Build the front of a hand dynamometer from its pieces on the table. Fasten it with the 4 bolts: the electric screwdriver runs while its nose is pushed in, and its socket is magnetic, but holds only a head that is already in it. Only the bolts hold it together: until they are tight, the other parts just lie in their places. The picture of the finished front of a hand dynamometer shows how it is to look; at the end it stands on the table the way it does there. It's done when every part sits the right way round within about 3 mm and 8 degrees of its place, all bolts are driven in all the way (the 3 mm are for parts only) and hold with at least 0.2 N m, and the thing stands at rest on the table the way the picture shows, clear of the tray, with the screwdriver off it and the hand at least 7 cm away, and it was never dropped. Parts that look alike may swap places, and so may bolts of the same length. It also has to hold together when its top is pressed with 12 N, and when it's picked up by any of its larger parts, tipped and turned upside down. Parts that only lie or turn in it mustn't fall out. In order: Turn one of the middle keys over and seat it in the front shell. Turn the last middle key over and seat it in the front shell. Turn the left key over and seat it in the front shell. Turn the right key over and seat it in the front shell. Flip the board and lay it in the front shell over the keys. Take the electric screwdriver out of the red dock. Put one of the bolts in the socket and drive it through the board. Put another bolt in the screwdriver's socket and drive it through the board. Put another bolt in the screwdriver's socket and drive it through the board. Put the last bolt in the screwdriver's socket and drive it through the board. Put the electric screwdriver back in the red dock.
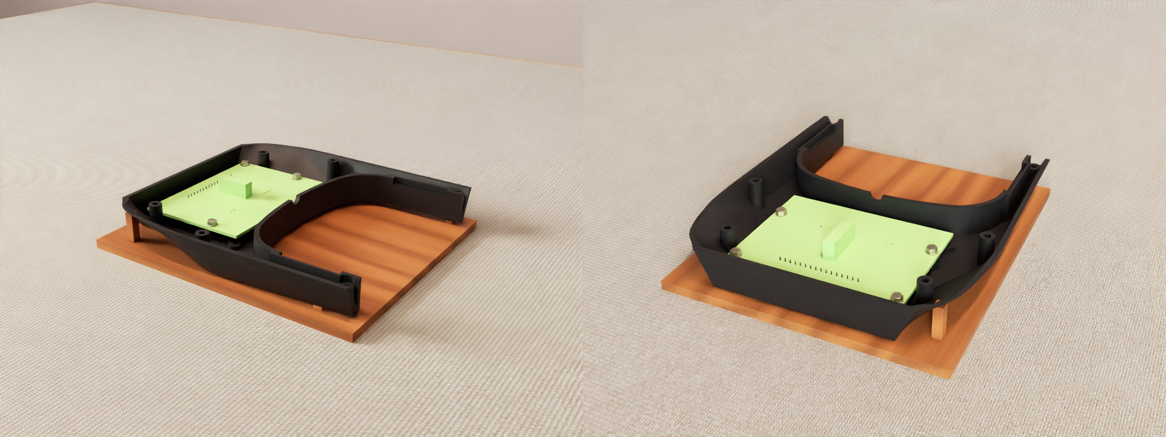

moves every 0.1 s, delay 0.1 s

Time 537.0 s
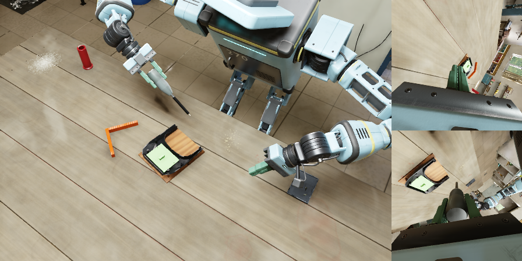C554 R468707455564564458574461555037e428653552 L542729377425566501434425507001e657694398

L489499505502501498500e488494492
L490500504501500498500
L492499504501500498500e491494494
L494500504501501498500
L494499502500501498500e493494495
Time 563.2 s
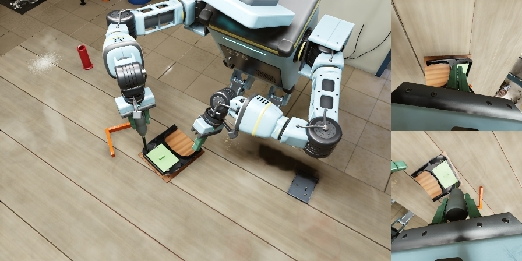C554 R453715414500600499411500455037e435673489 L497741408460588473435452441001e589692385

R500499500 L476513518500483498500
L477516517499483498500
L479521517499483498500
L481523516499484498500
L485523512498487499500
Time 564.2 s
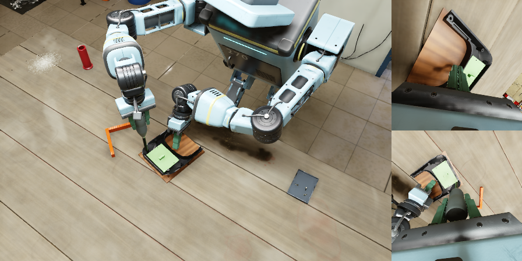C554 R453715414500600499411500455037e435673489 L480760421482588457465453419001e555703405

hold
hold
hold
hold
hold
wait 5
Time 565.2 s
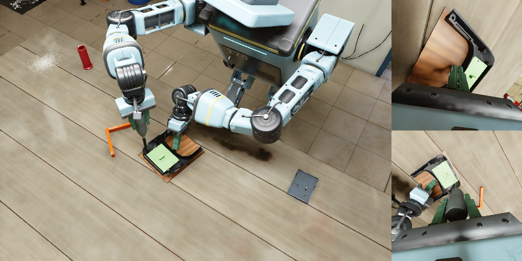C554 R453715414500600499411500455037e435673489 L480761421482588457465453419001e555704405

hold
hold
hold
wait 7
L500501500
R501501500 L501501500
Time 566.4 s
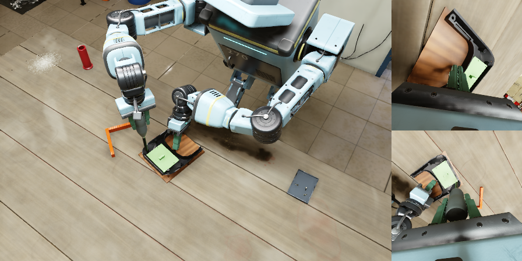C554 R453715414500600499411500455037e435673489 L480761421482588457465453419001e555704405

R501503500 L501502500
R501505500 L500503500
R500506500 L500504500
R500507499 L500504500
R501506499 L500505500
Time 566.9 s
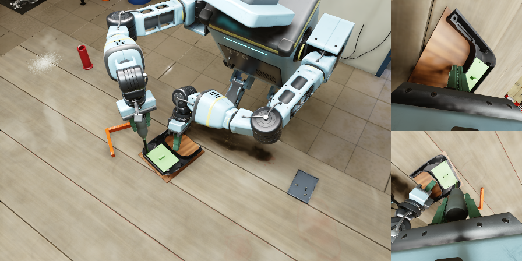C554 R453718414500600499411500455037e435674489 L480763421482588457465453419001e555705405

R501504500 L500505500
R501502500 L500504501
L500505501
L500506501
Le499499500
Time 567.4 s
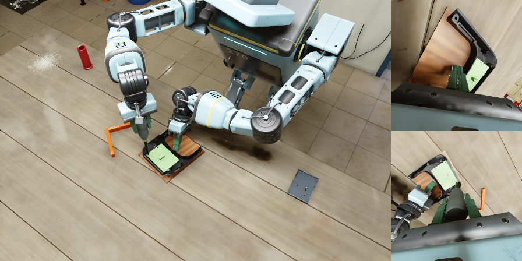C554 R454720414500600499411500455037e435676489 L480763421482588456465453419000e555705405

hold
R499499500
hold
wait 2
R499500500
R498501500
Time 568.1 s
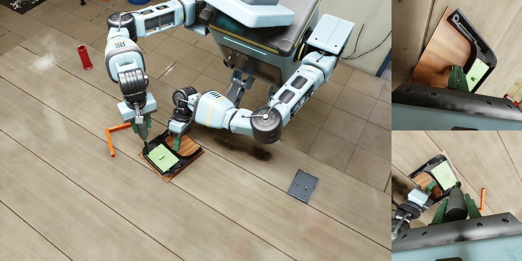C554 R454720414500600499411500455037e435676489 L480763421482588456465453419000e555705405

hold
hold
R500500500
hold
R500501500
hold
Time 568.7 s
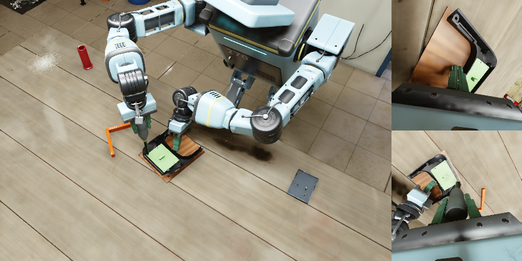C554 R454721414500600499411500455037e435676489 L480763421482588456465453419000e555705405

R499500500
R498500500
hold
R499500499
R500501499
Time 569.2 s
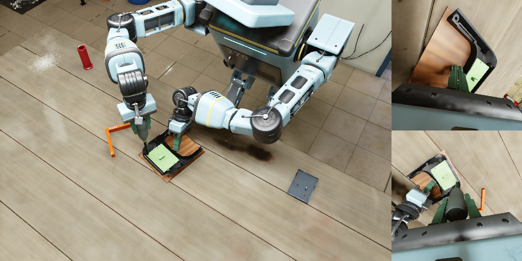C554 R453721414500600499411500455037e435677489 L480763421482588456465453419000e555705405

hold
R500500500
hold
hold
hold
Re501510498
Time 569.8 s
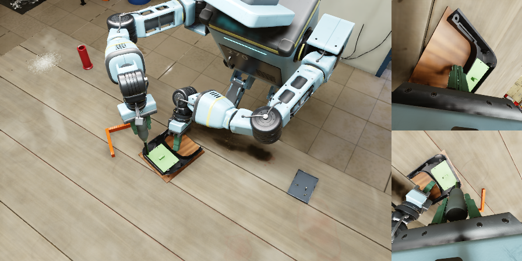C554 R454722414500600499411500455037e435677489 L480763421482588456465453419000e555705405

hold
hold
R500502500
R500503500
R500504500
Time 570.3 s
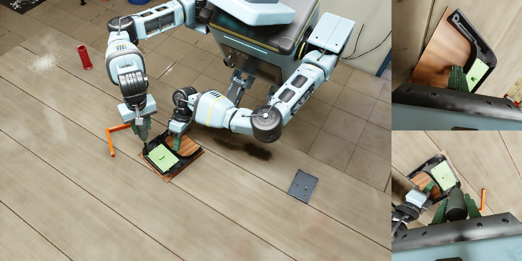C554 R454722414500600499411500455037e435680489 L480763421482588456465453419000e555704406

R500506499
hold
R500505500
R500506500
hold
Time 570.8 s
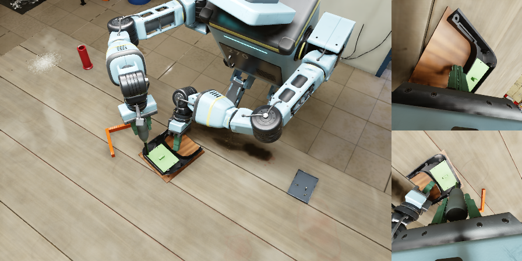C554 R454723414499600499411499455037e435680489 L480763421482588456465452419000e555704406

R499506499
R499507499
hold
hold
R500507500
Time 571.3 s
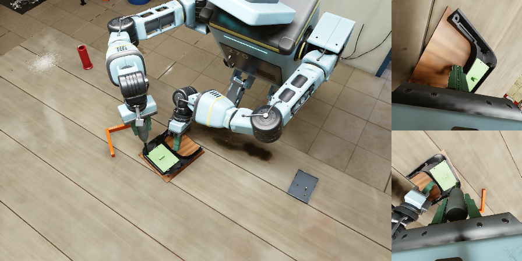C554 R454723414500600500411500455037e435680488 L480763421482588456466452419000e555704406

hold
hold
hold
R499507499
R499508499
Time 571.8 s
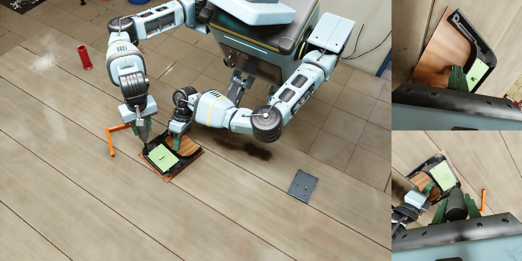C554 R454723414500600499411499455037e435680489 L480763421482588456466452419000e555704406

hold
R500507500
hold
hold
hold
